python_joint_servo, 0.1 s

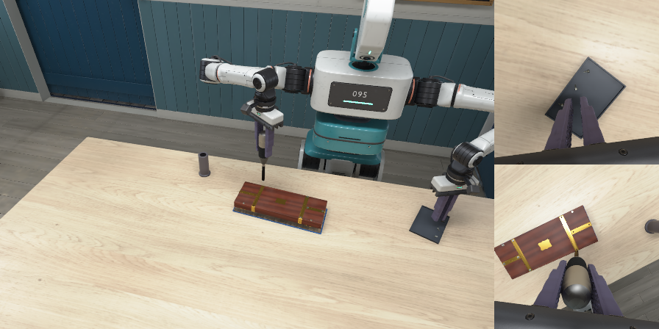R joints 116 69 -93 121 -70 103 95, 349 -293 212, -1 1 -100, -64 -77 0, 37. L joints 114 71 -125 124 -91 76 72, 361 317 45, 1 0 -100, 36 -93 0, 14. Torso joints 276. Base. Camera 1331 -130 938, -76 -17 -62, -22 97 0
right.servo_j([2.025, 1.199, -1.627, 2.120, -1.216, 1.795, 1.653])
right.gripper.move(0.037)
left.servo_j([1.985, 1.240, -2.175, 2.167, -1.585, 1.321, 1.261])
left.gripper.move(0.014)
torso.move(0.276)
base.move(0.000, 0.000, 0.000)

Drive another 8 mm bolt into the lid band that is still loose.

right.servo_j([1.999, 1.211, -1.636, 2.139, -1.242, 1.769, 1.652])
right.gripper.move(0.000)
left.servo_j([1.985, 1.241, -2.175, 2.167, -1.585, 1.321, 1.261])
